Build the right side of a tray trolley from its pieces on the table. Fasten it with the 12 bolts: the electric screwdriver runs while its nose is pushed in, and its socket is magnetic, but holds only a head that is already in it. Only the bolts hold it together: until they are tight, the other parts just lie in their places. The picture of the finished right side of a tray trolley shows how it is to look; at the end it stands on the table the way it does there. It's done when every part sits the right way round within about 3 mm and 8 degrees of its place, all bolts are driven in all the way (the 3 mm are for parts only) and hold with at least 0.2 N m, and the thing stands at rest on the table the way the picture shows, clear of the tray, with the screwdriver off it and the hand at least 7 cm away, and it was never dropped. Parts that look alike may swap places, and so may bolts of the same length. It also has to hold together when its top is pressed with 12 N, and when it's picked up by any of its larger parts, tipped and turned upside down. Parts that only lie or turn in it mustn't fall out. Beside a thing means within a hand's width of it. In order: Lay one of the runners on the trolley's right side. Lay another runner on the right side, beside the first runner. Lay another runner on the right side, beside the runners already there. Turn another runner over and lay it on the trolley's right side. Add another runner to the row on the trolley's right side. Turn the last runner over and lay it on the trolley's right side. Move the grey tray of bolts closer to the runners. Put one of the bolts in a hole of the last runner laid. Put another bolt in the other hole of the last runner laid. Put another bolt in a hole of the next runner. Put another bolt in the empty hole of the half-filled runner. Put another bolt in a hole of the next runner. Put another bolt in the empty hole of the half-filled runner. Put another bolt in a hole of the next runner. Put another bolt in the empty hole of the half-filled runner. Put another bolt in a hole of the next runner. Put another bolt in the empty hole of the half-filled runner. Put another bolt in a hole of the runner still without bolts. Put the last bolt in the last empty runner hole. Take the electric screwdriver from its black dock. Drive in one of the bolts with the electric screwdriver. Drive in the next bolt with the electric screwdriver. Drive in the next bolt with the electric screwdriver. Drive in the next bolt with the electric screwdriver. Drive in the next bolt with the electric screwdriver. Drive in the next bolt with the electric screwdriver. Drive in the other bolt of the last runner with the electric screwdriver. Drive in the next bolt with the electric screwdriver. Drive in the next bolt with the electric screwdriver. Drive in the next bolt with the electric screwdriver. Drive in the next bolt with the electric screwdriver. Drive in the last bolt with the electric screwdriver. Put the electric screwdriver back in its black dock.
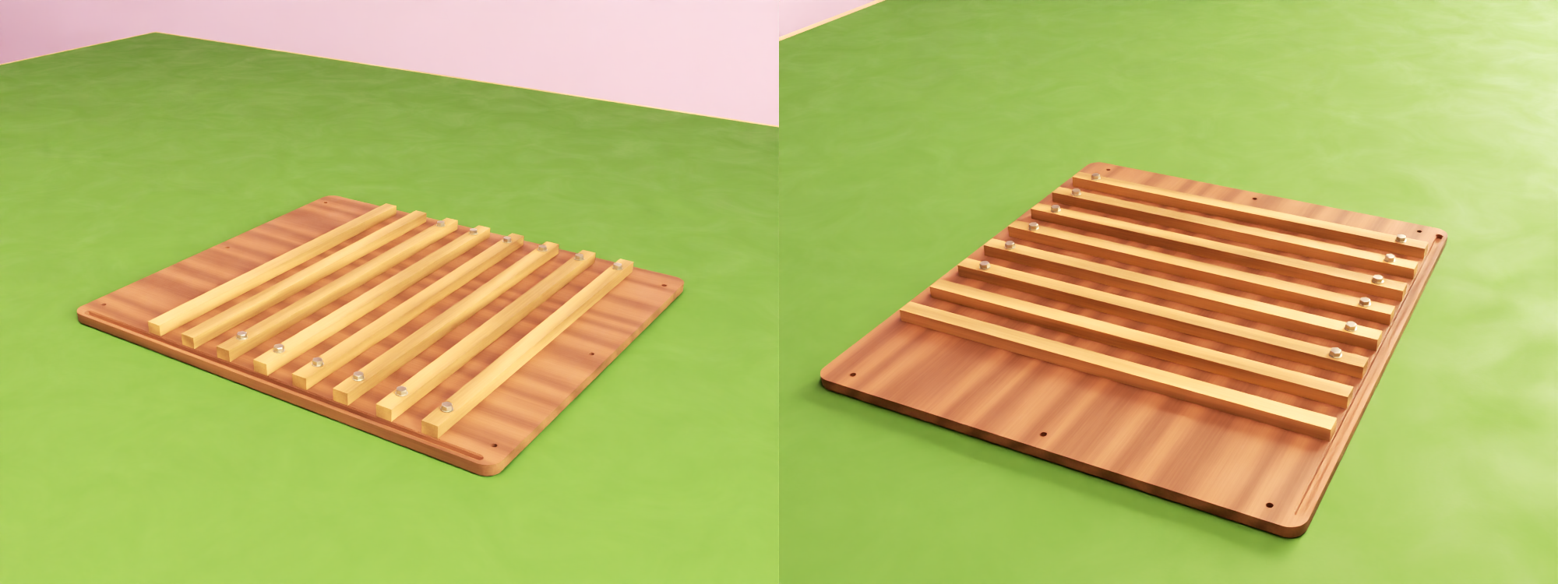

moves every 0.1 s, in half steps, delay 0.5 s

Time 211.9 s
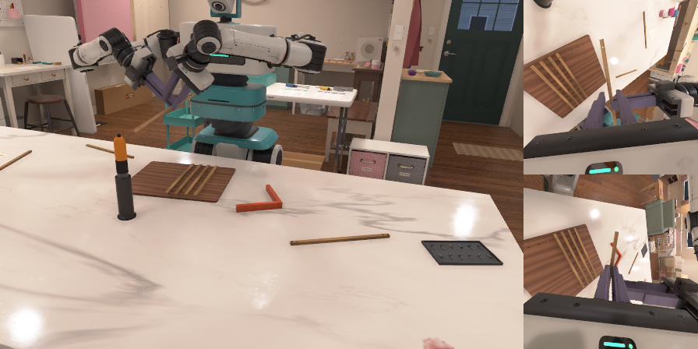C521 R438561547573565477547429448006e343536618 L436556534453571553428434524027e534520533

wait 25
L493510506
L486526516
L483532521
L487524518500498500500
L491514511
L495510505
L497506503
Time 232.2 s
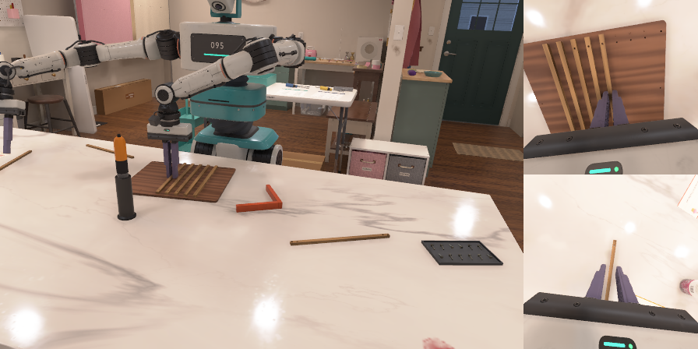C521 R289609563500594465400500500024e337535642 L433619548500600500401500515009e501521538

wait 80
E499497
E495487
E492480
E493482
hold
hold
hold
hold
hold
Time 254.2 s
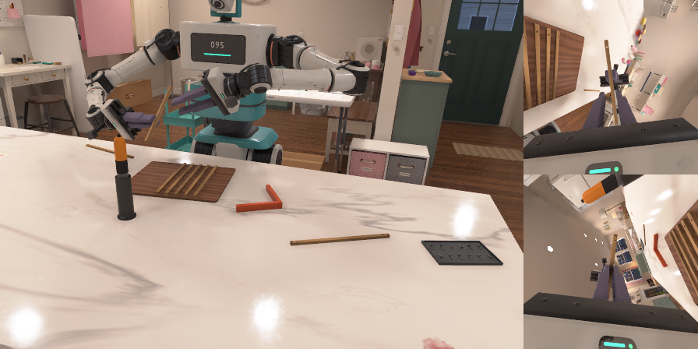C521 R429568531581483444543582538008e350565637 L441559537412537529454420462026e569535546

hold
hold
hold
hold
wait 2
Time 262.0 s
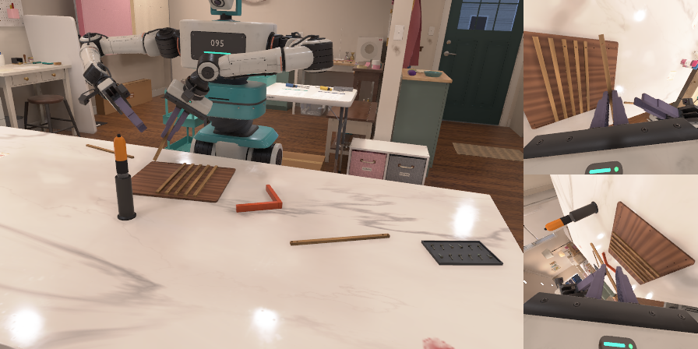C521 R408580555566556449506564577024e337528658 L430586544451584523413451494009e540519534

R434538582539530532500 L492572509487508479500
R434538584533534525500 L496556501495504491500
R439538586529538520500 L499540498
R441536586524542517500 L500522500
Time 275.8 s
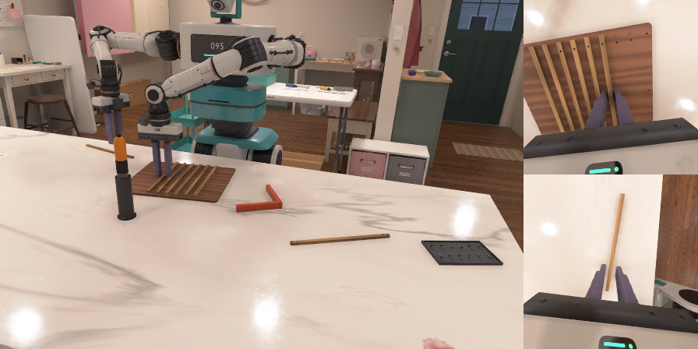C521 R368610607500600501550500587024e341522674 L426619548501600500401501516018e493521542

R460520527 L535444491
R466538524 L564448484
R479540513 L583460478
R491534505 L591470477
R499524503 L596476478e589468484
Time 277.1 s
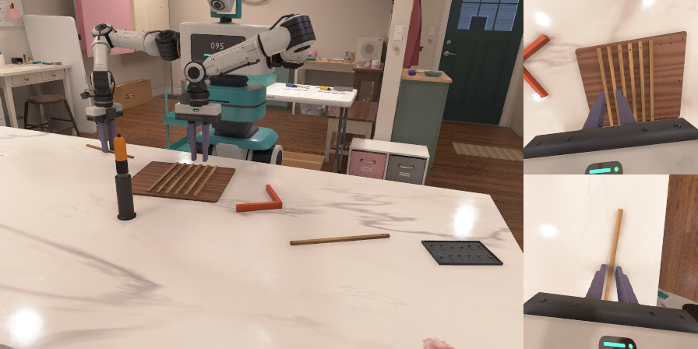C521 R359621612500600500550500587024e343520678 L459600540501600500401501516025e528505535

L593474477e587498542
L593472475
L590472473
L593476475
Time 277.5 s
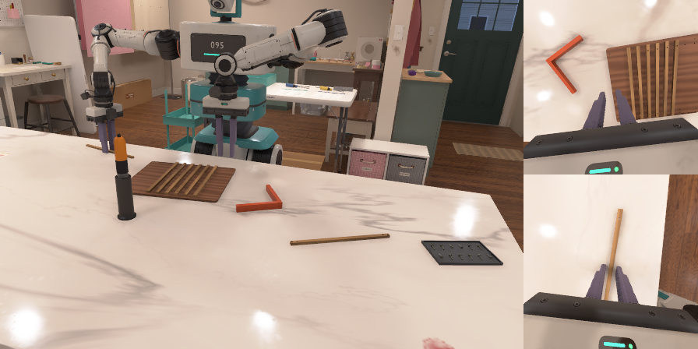C521 R359621613500600501550500587024e342519677 L480594535501600500401501516025e550502539

L593476475
L579478477
L559482481
L532490490
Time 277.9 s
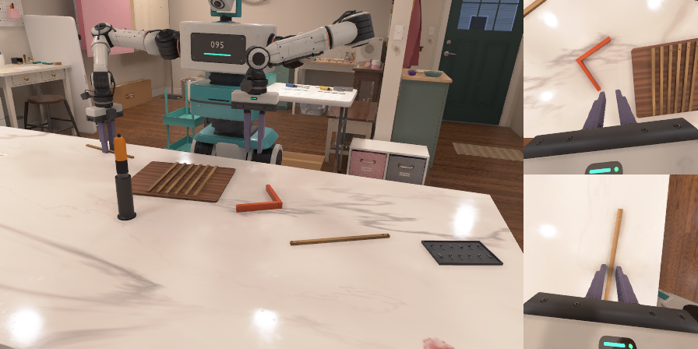C521 R359621613500600501550500587024e342519677 L503588528500600500401500516025e575503551

hold
L501500497
L499500498500500500500
hold
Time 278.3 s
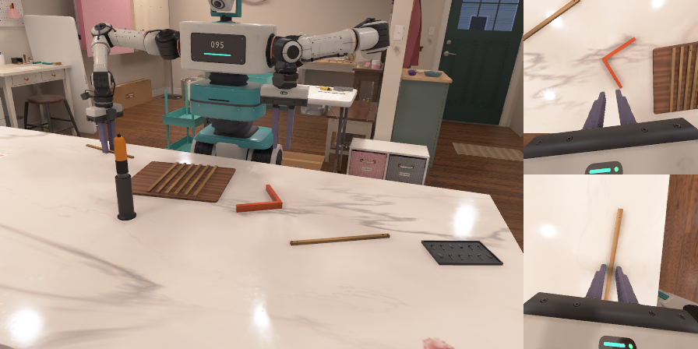C521 R359621613500600500550500587024e342519677 L520583524500600500401500516025e585507560

hold
hold
hold
hold
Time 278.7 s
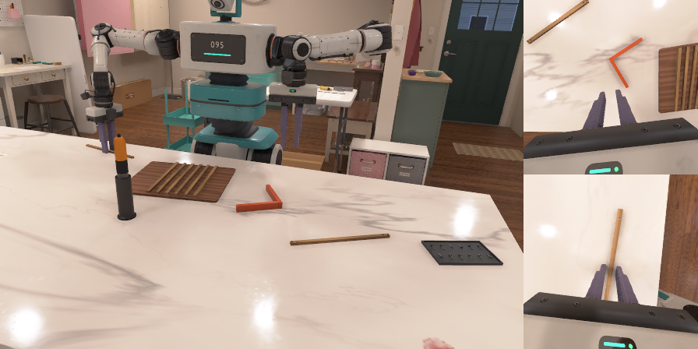C521 R359621613500600501550500587024e342519677 L524582522500600500401500516025e587508562

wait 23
R500500500500500500476
hold
hold
hold
hold
hold
R500494500
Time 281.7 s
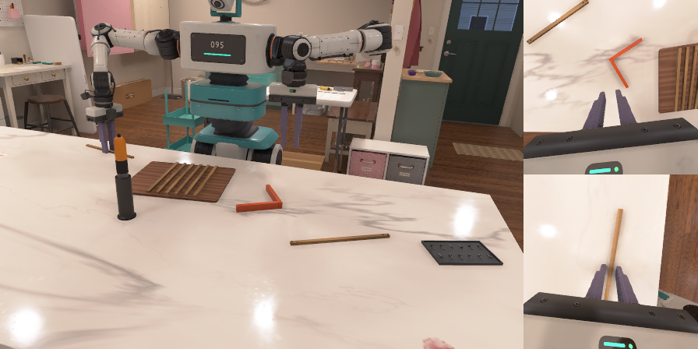C521 R359621613500600501550500587024e342519677 L524582522500600500401500516025e587508562

R502472499e507500517
R510452493500494500500 Le498494501
R530452469500472500500
R549464442500452500500 L500500500
R562482430500440500500
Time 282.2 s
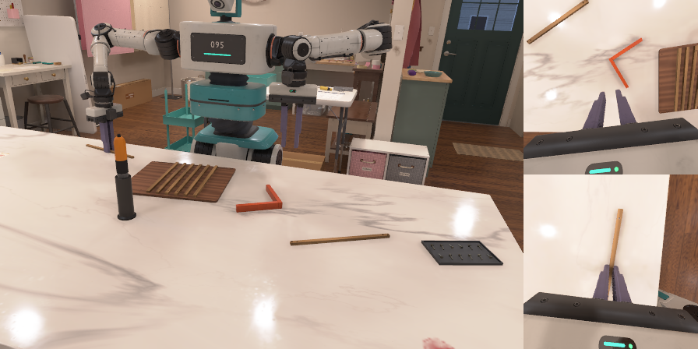C521 R359621613500600501550500587009e342519677 L524582522500600500401500516025e587508562

R569492426500436500500
R569496426500436500500e482542390
R567496428500436500500
R568498430500434500500e500530389
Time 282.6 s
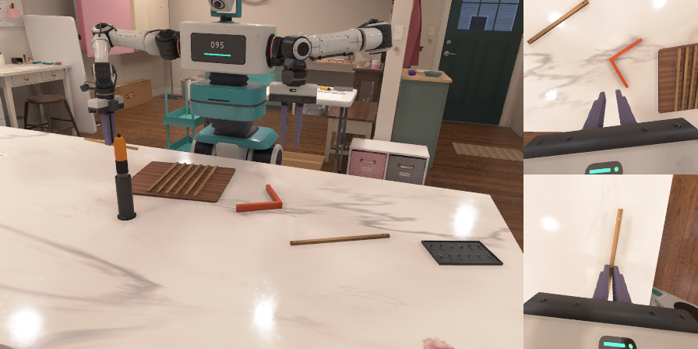C521 R365612606500600500532500595009e341521673 L524582522500600500401500516025e587507562

R570498429497434499500
R570494429497436499500
R570494431499436498500
R570496429500436500500
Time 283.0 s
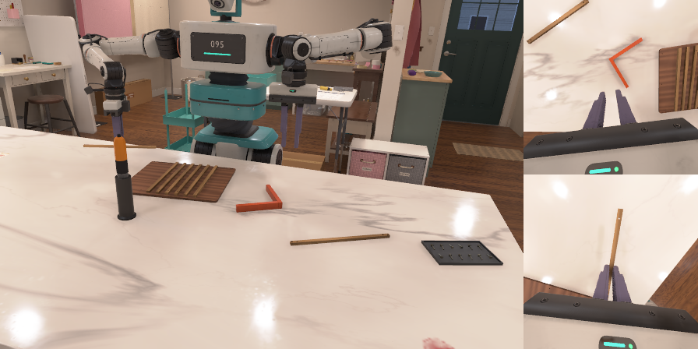C521 R378610592499600501489499599009e337529656 L524582522500600500401500516025e587507562

R569496428498436501500e541508399
R569496426497436499500
R567498426497436499500
R564510431497440499500
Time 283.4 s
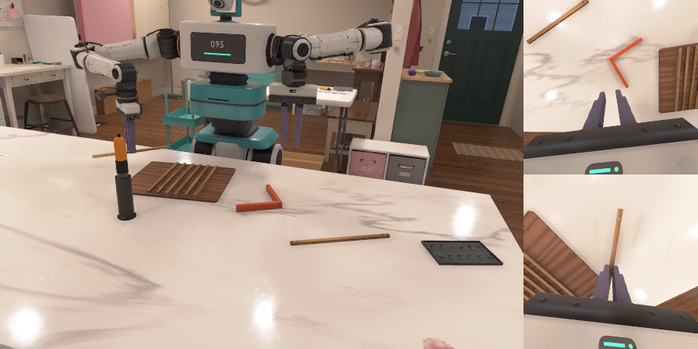C521 R396609575500600500437499578009e341537626 L524582522500600500401500516025e587507562

R555524443497450499500
R532538469497472499500
R512544490498490501500
R502532499
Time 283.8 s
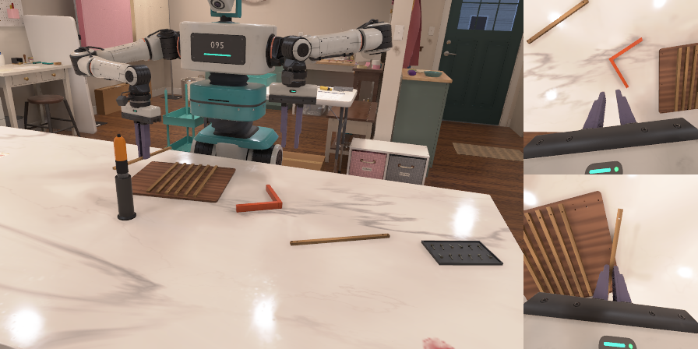C521 R409609560500600500410500544009e348538609 L524582522500600500401500516025e587508562

R500514500
R498504501
R498502501
hold
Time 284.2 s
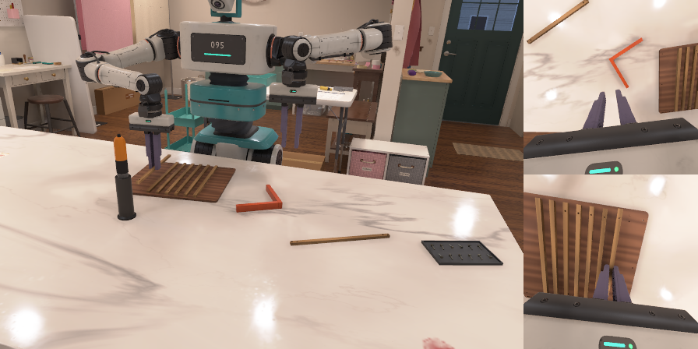C521 R419615550500600500401500515009e359541596 L524582522500600500401500516025e587507562

hold
hold
hold
hold
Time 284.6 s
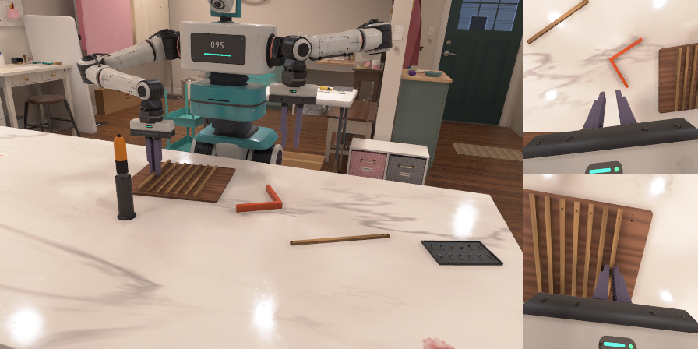C521 R419618550499600499401500515009e359543596 L524582522500600500401500516025e587507562

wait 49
R500500500502500499500
hold
R501504497
R501506497
R500506500
R500506500
R500508500
hold
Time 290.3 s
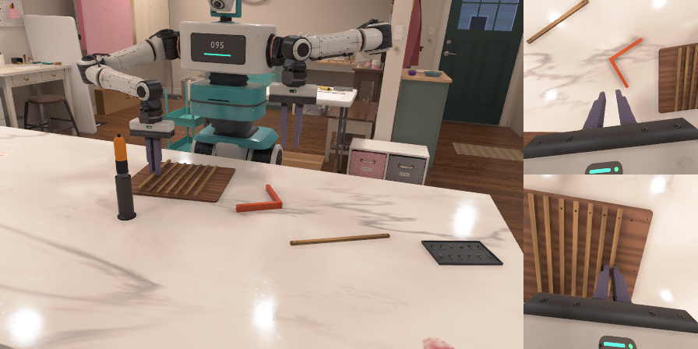C521 R419618550500600500401500515009e359543596 L524582522500600500401500516025e587507562

hold
hold
hold
hold
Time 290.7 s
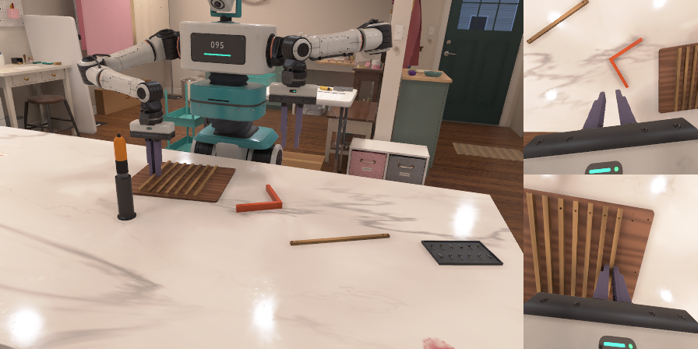C521 R419619550500600500401500515009e360544596 L524582522500600500401500516025e587507562

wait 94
R501502502500500500515
R501502502500500500508
hold
hold
hold
hold
R497486499 L506506486497498499475
R497460499 L517516461491494499500
R483440505500500500508 L526526437484492501500
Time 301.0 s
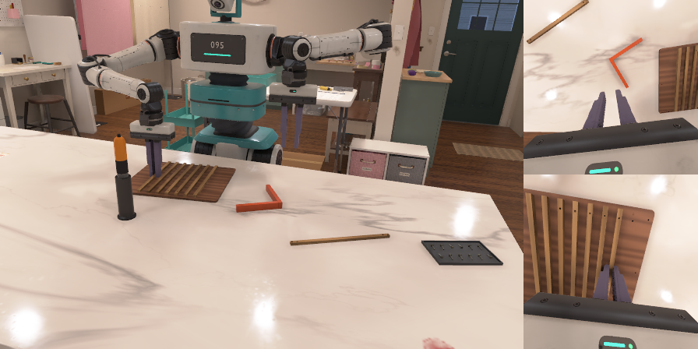C521 R419620550500600500401500515017e360544596 L524582522500600500401500516025e587507562

R457436516 L533532420479490500500
R435440527 L537534413477488499500
R421446536 L539536410475486500500
R417450541e448464573 L540536409475486500500
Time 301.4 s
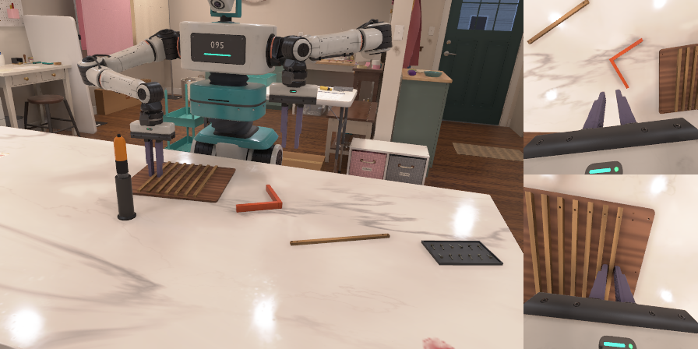C521 R419619550500600500401500515017e359543596 L524582521500600499401501515025e587508562

R415454544 L540532409475488500500
R415456542 L540530408475488500500
R414456540 L541532405472486498500
R413454538 L541532405472486498500e489526485
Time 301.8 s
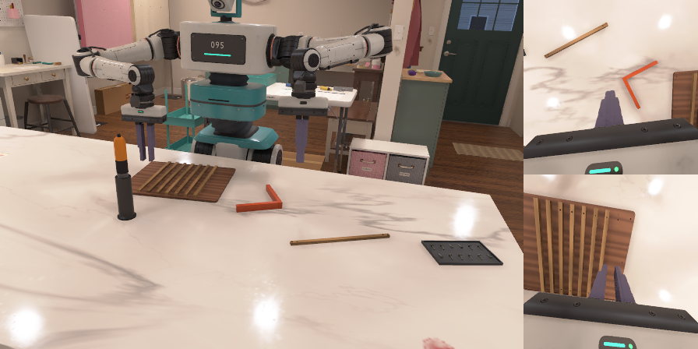C521 R408604555500600499401500515025e349535606 L532590502501599483400502506000e588511562

R412454534e480476576 L542530407475488500500
R420460532 L540532408475488500500e483526478
R433468528 L538532408475488500500
R456480520 L533544425479488500500
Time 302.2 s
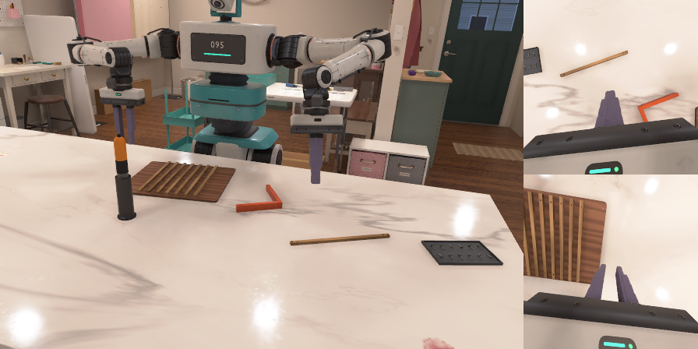C521 R391595563500600499401500515025e342530620 L540596485504595468400503497000e587513560

R482492510 L521556447484492501500
R496498501 L510554474489496499500
L505536490
L501520497498500501500
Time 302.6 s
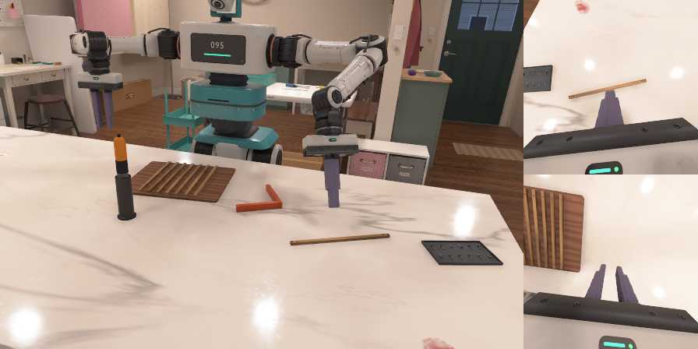C521 R373585571500600499401500515025e337524637 L549603464508587452401502487000e583518555

L500512500
L500510500
L500510500
L498508501
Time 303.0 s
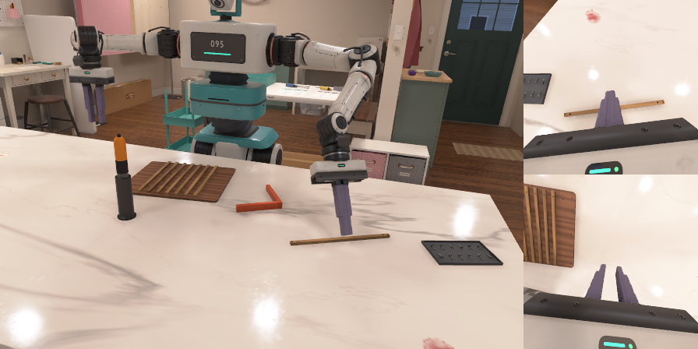C521 R367582573500600500401500515025e336523642 L555615452512581443402501481000e577525550

hold
L500502500
hold
hold
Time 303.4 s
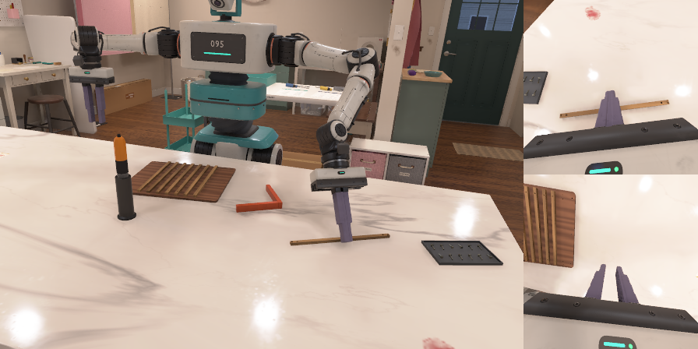C521 R367582573500600500401500515025e337523641 L555618452512581442402500481000e576526549

hold
hold
hold
hold
hold
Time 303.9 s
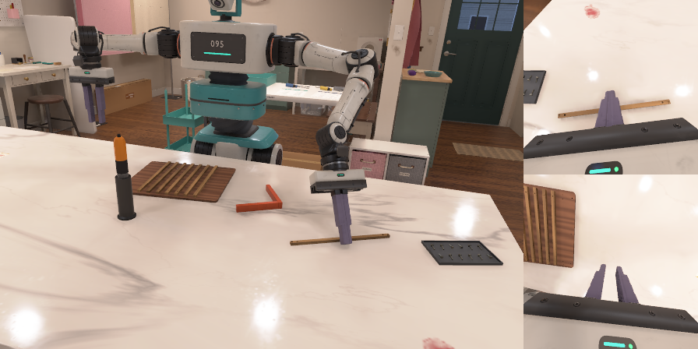C521 R367582573500600500401500515025e337523641 L555619452512581442402500481000e576527549

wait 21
L500500506
L497500511
L498500513
L497500511
L496500514
L497500516
L497502522504500501500
L495504529511500503500
L493502536514500504500e508486504
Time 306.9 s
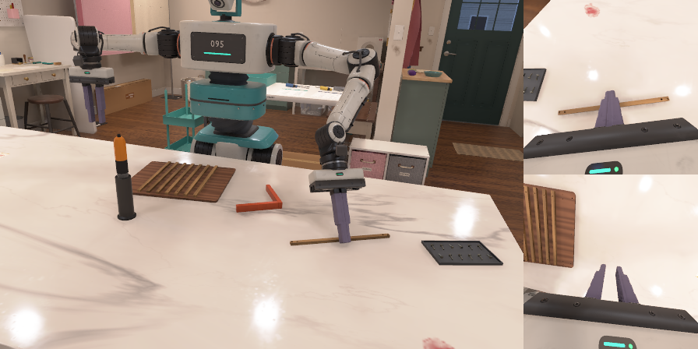C521 R367582573500600500401500515025e337523641 L554619454512581442402500481000e577527550

L493500538513500502500
L494500535
L496500527504500501500
hold
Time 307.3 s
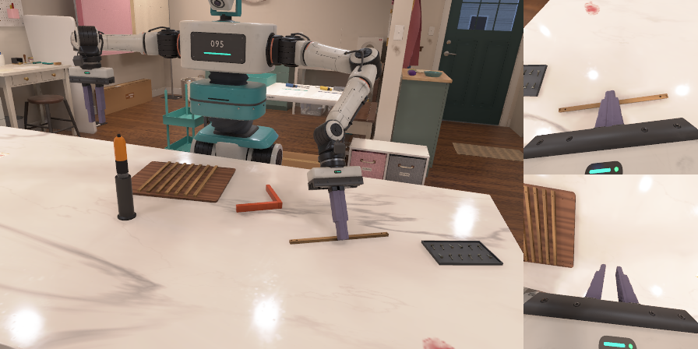C521 R367582573500600500401500515025e337523641 L553619458511581443402500481000e579526552

hold
L500502500
hold
hold
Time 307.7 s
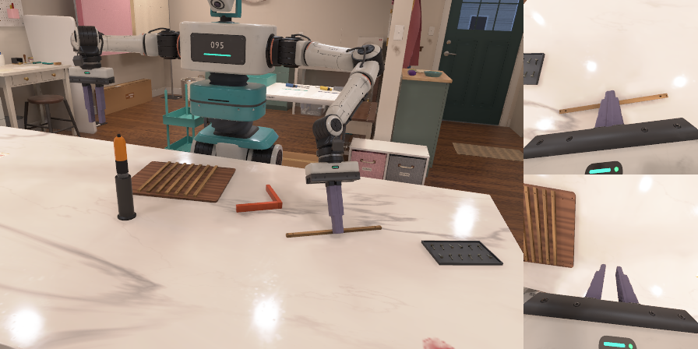C521 R367582573500600500401500515025e337524641 L552619466510586450402500481000e581524554

hold
hold
hold
hold
hold
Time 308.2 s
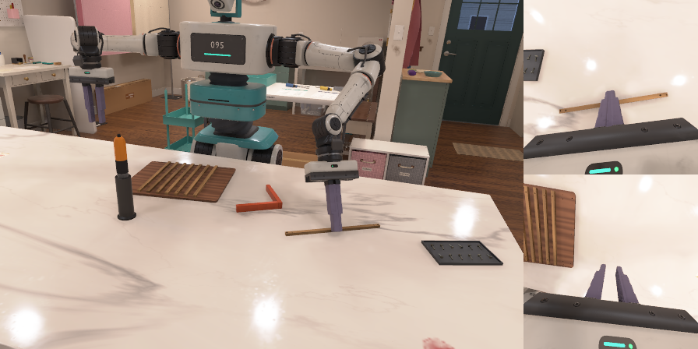C521 R367582573500600500401500515025e337524641 L552619467510587451402500481000e582524554

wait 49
L500498500
L501480497
L501456496500498500524
L496450495504480507500
L492456496509456514500
L487474500512440519500
L485492505515432520500e457490465
L483504507515430520500
L483504505515428520500
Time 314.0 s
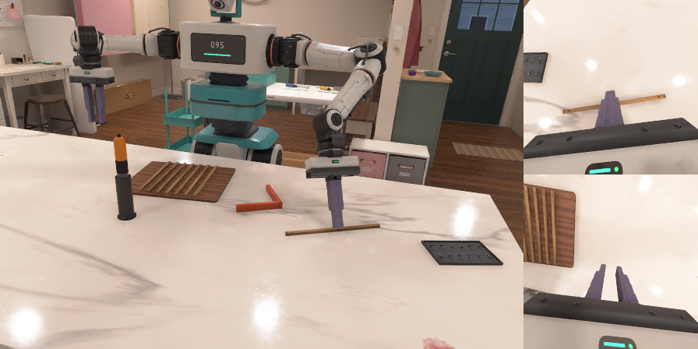C521 R367582573500600500401500515025e337524641 L552613467510587452402499478000e583522555

L481504506516428522500
L479502507514430523500
L479502507514430523500
L479504507515430520500
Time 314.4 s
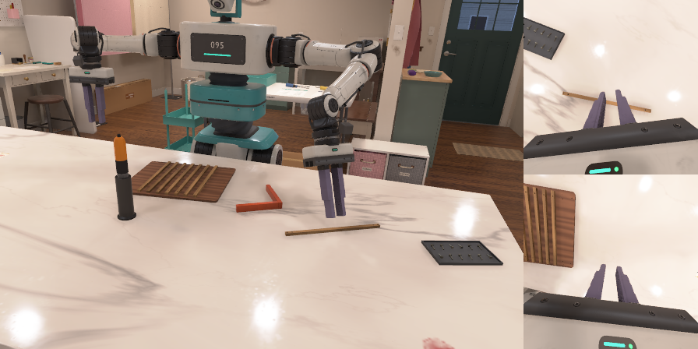C521 R367582573499600500401500515025e337524641 L550609467516592464419491442024e577520550

L481512506515434520500
L481524506512440519500
L488536502508460512500
L497544499501484504500
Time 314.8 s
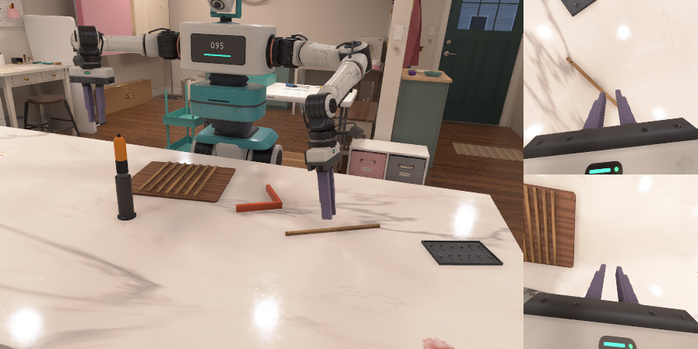C521 R367582573500600500401500515025e337524641 L545609468514598484464490407024e568522544

L499538498
L500522500
L500510500
L500510500
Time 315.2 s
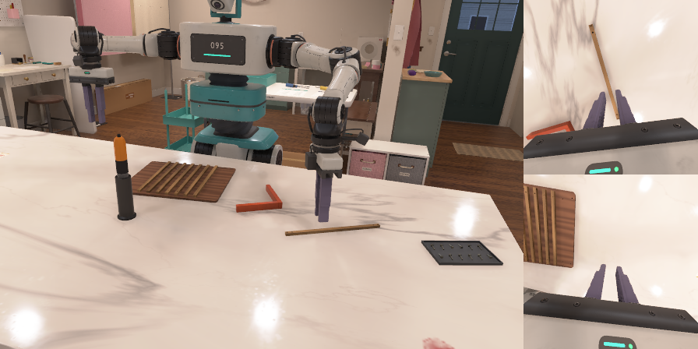C521 R367582573500600500401500515025e337524641 L541613470501600500518500402024e559528539

hold
hold
hold
hold
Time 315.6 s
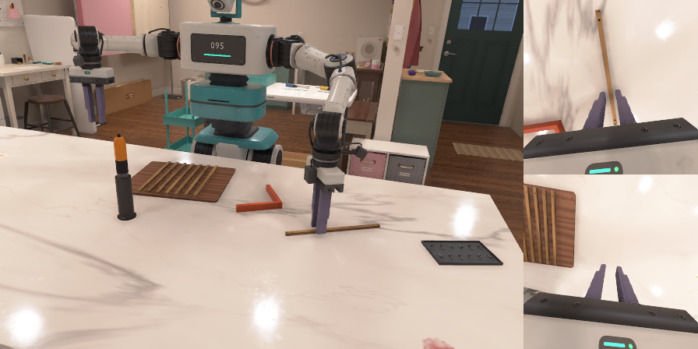C521 R367582573500600500401500515025e337524641 L540620469500600500522500402024e558530539

hold
hold
hold
hold
hold
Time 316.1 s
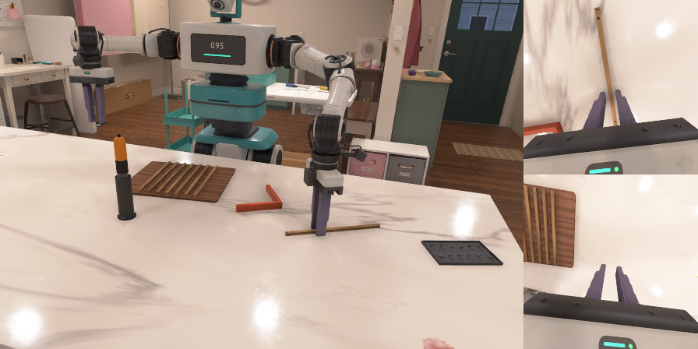C521 R367582573500600500401500515025e337524641 L540621469500600500521500402024e558531539

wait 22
L500500500500500500476
hold
hold
hold
hold
hold
R510498497498500494504 L500492500
R535494485496502480500 L498468501
R560490470493504466500 L493442504503498503500
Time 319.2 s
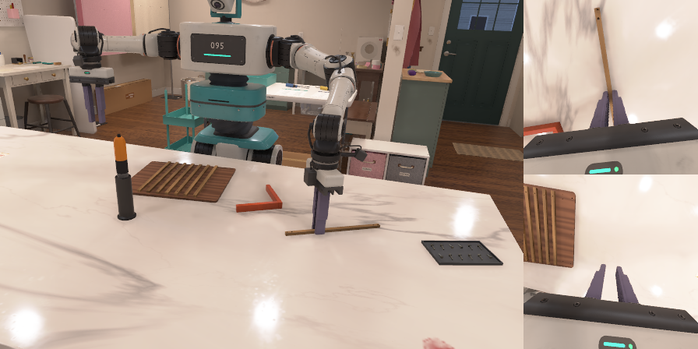C521 R367582573500600500401500515025e337524641 L540621469500600500521500402009e558531539

R582486461490504455500 L474428517512492511500
R595484457487504447497 L450430533521486519500
R599482454484504444500 L427442546529482524500
R600480451484504444500 L413454555532480530500e479494492
R600478451486504444500 L406460559535478531500
